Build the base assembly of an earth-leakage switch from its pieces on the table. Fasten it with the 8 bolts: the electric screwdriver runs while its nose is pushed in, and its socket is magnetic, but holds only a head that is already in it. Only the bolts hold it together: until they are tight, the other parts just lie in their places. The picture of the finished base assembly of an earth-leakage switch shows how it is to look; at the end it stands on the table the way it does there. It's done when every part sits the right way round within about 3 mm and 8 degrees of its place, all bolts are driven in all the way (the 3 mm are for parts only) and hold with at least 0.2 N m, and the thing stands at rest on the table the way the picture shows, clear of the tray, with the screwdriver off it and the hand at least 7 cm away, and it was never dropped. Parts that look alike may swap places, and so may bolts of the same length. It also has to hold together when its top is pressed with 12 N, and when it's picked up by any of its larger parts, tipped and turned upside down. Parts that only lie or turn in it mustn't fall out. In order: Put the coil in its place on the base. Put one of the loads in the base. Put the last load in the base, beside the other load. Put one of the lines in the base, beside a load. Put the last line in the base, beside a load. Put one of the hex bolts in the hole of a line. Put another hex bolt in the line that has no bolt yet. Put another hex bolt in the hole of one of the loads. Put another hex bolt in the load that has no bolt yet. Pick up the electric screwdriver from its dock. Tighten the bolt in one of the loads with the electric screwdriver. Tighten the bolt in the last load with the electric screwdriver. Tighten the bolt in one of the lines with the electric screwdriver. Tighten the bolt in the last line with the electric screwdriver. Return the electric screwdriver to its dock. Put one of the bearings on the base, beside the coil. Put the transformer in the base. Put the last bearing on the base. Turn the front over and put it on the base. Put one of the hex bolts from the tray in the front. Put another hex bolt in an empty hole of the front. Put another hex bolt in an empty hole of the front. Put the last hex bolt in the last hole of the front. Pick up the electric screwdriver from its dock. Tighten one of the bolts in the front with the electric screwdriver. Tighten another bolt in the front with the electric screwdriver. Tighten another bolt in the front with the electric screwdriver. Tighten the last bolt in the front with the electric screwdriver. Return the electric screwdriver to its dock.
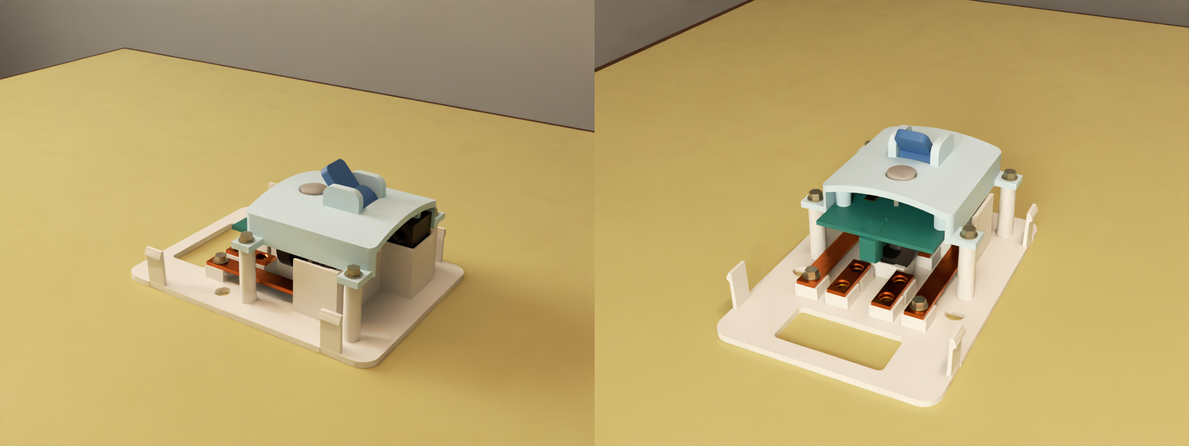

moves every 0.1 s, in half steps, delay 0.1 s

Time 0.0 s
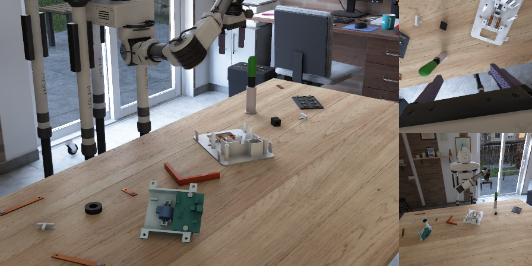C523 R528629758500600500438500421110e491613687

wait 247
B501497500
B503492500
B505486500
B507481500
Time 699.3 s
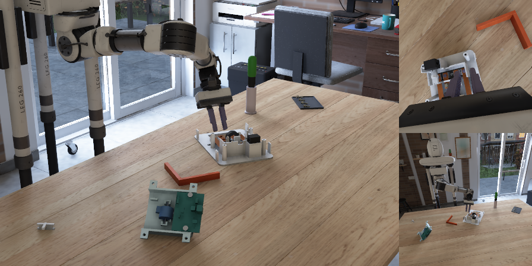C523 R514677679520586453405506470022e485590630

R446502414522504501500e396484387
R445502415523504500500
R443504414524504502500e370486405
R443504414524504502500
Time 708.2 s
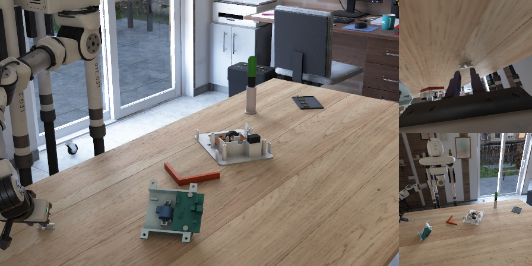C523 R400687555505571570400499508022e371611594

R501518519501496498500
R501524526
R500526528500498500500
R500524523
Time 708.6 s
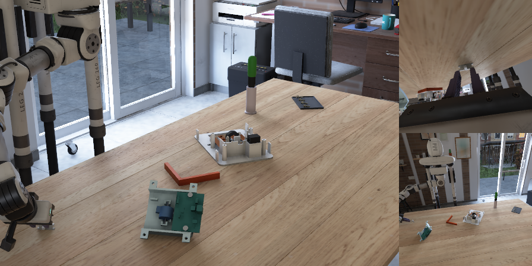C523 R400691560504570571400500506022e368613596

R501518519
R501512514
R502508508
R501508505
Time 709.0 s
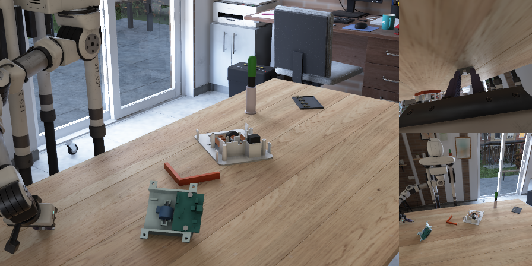C523 R400695564504571571400500505022e366614597

hold
R499502502
R499500502500500500478
hold
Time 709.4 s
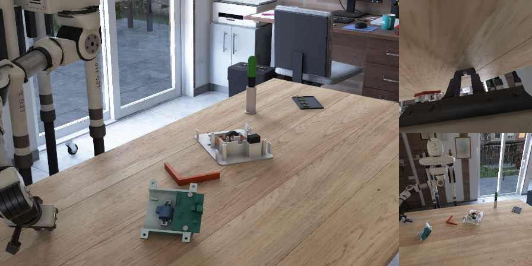C523 R400696564504571571400500505022e366614597

hold
hold
hold
hold
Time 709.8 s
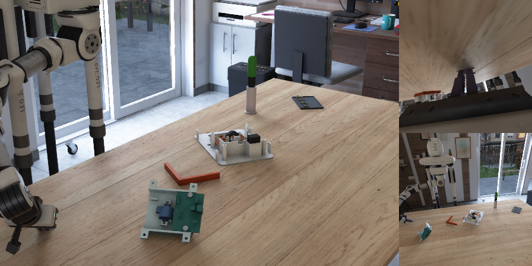C523 R400696565504571571400500505006e365614597

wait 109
R500496500
R500488500e498484499
R500476500
R502462501498498499500
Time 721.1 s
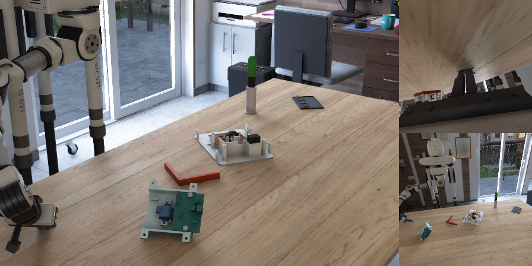C523 R400694565504571571400500505005e365612597

R507460508499492495500
R514472520495484488500
R524486535492474482500
R533492547492464474500e472482516
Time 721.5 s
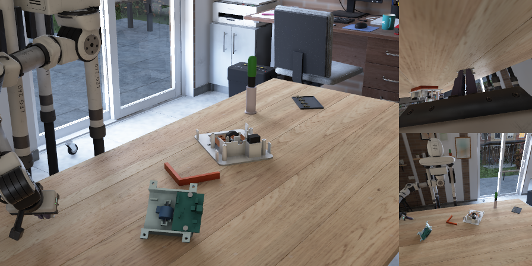C523 R402687568502573569400506496005e360607600

R540496555490456469500
R542496559490450469500
R543494557490448469500
R545496558492448470500e488494509
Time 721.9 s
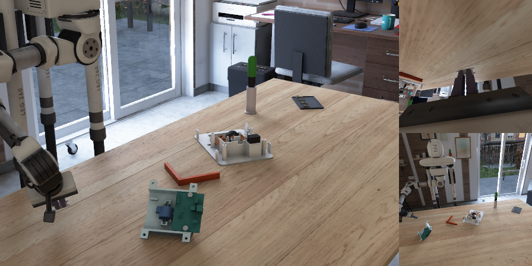C523 R411686580496578562411526462005e355605603

R544494560491448472500
R544494560493446473500
R544496560494444474500
R545494558496444475500e509502492
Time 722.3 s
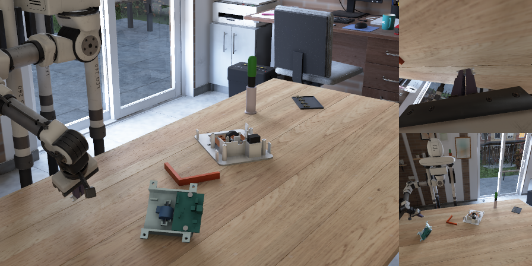C523 R419685591490583555436537433005e354605604

R545494558497444477500
R545494558499444478500
R545494558500444479500
R545494558499444481500e535506479
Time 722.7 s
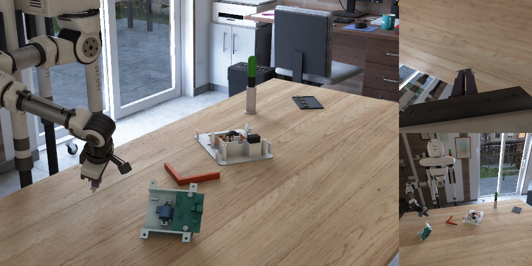C523 R429684604483587547476543413005e357606602

R546494556501442482500
R548496557503442483500
R549496556503442486500
R551492552503442486500e569506468
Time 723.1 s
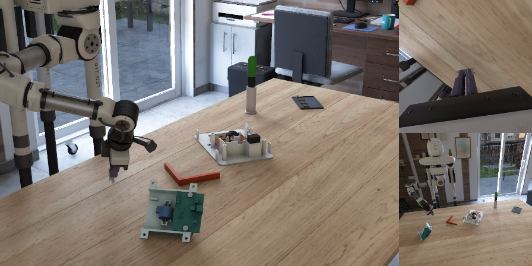C523 R439683616476589539521544413005e366608597

R551492552505440487500
R551494552506440490500
R552494550507442492500
R552494550508442493500
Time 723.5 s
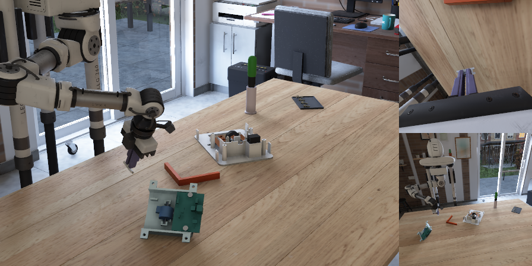C523 R451681629468590528565543437005e387611589

R553492549510440494500e603506485
R554492547512440495500
R555494548512440495500
R556496546513442498500
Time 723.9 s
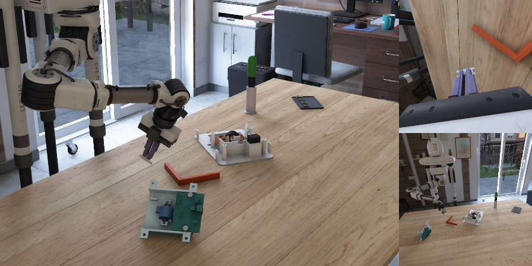C523 R461679638461590520585543470005e404612586

R557494544514442499500
R558492543515442502500e613490516
R558492543515442502500e616466523
R559492541517442503500e608474532
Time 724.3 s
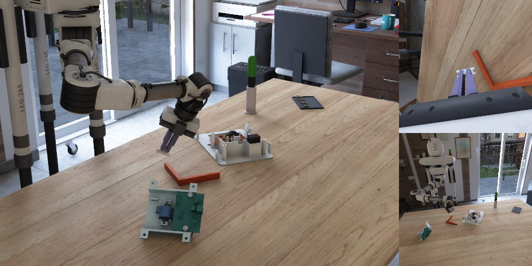C523 R475678649454588509588544519005e435611590

R559492541518442505500e606470540
R561494542519444506500e602476547
R562494540520444509500e595484552
R563492539522444510500e591476559
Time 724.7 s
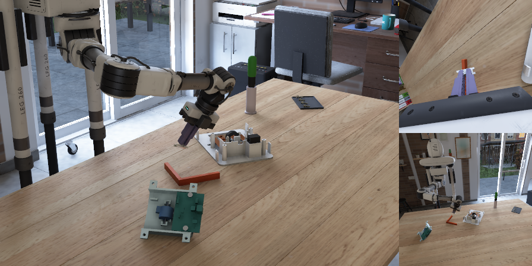C523 R489676658448585500568542560005e456606600

R559494541522444510500e588466567
R562492540524446511500e582476570
R562494540524446514500e576482576
R562494540526446515500e572482580
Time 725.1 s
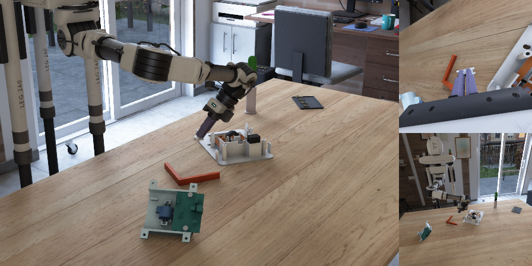C523 R502675667441581492534534588005e475601615

R561492542526446515500e568472590
R561494542525448517500e564482594
R560492539525452517500
R555494534525458517500
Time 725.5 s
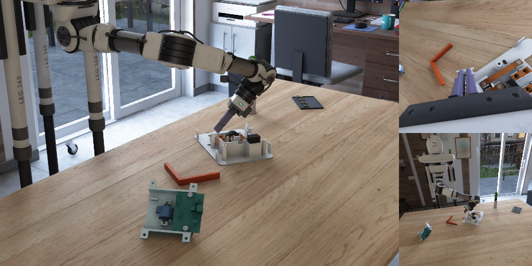C523 R514673675437576483498520598005e486598630

R542502527520466514500
R530516520515474511500
R519526511509484508500
R509526505504492505500
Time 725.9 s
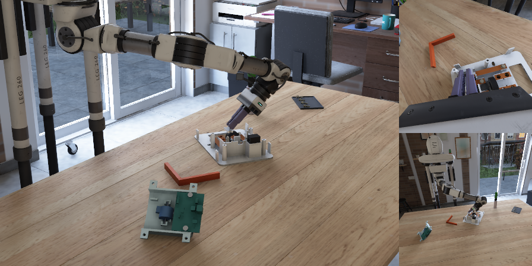C523 R524675681434571477469502595005e493605646

R502520501
hold
hold
hold
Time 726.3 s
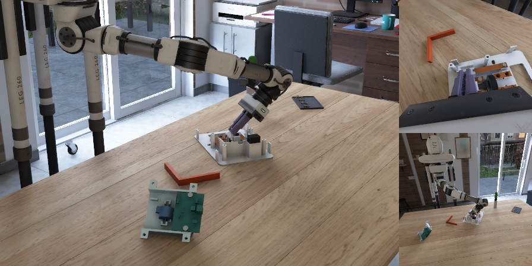C523 R525678682433571477467500595005e493607648

hold
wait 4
R500496500
hold
hold
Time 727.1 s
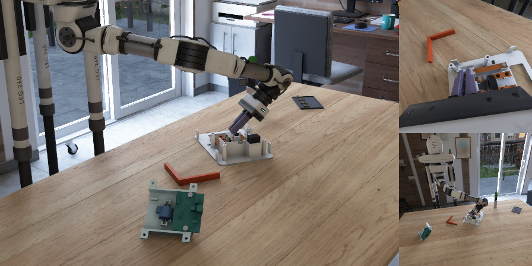C523 R525678682433571477467501595005e493606647

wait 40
R500504500e501494503
R500508500
R500510500e503492506
R500508500502498501500
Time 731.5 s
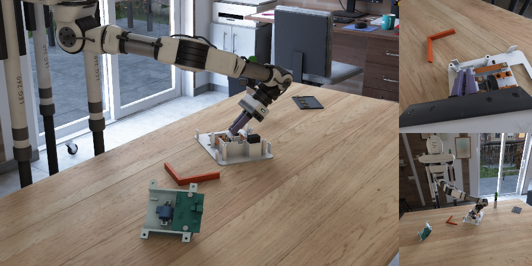C523 R524679681433571477467501595005e493605648

R500506500
hold
R500504500
R500504500
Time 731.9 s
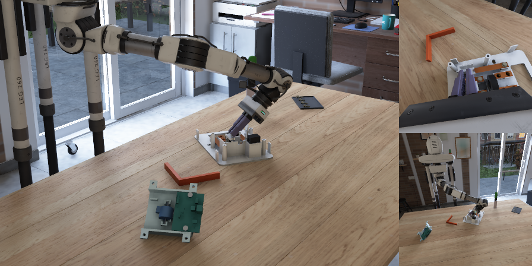C523 R524680681433571477467500594005e494605649

R498504499
R500504500
R500504500
R500504500
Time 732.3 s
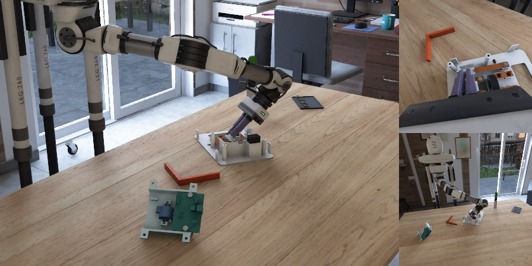C523 R524681681433571477467500594005e494606649

R500504500
hold
hold
hold
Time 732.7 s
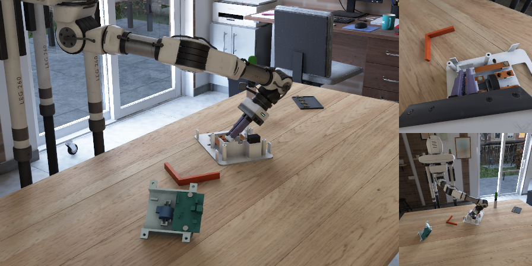C523 R524681681433571477467500594005e494607649

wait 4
R500500500500502500515
R500500500500502500510
R500500500500500500500
hold
hold
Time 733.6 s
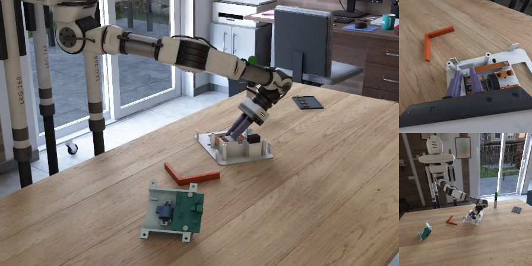C523 R524681682433571477467500594015e493607649

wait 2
R500494500
R500488500
R500480500e500482496
R498476499
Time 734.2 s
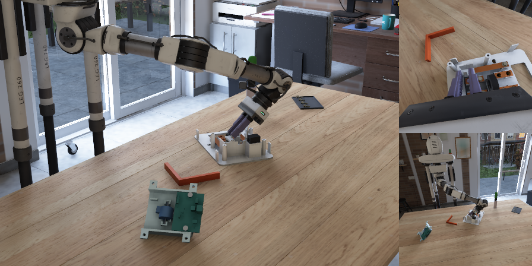C523 R524680681433571477467500594015e493606649

R500478500
R501484498
R500492500
hold
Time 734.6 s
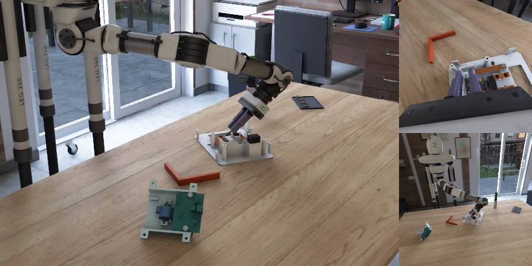C523 R524676681433571477467500594015e493603647

hold
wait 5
R500506500
hold
hold
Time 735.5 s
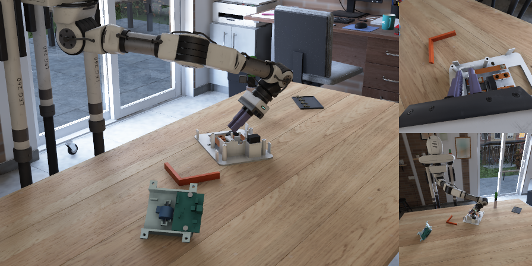C523 R524676681433571477467500594015e493603648

hold
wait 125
R500496500
R500486500497504498500
R499476497495508497507
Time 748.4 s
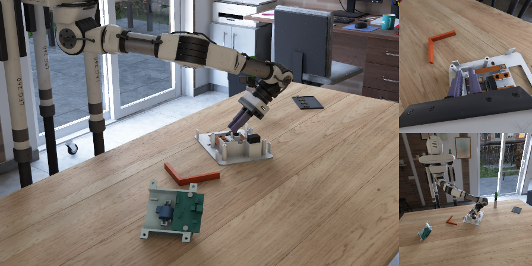C523 R524675681433571477468501595015e493602647

R496468486496510495500
R490464473495514493500
R484476459488526489500e476464445
R481488445483538486500
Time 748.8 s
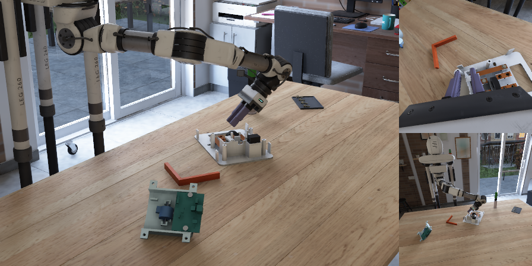C523 R522669676435574481480508598022e490596639

R479496437478546485500
R477496431478550485500e454470427
R477498431478552485500
R476496433478554485500
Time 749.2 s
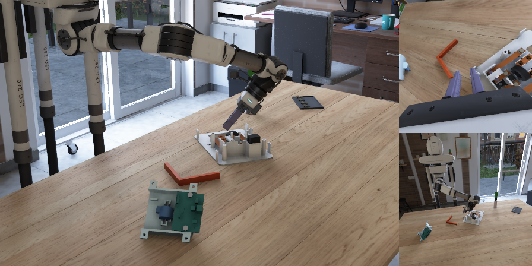C523 R517668662439579492518524595022e481590623

R474496432479554488500e446470437
R474496432482554492500
R476498433482556495500e446474450
R477500431482556495500
